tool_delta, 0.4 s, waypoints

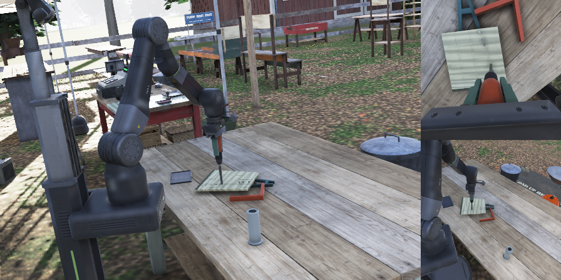R -33 569 1839, 0 100 0, -35 0 -94, 36. Base. Camera 740, -3 27 96, 99 11 0

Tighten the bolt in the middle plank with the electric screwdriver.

R499500504500500500464 B500500500
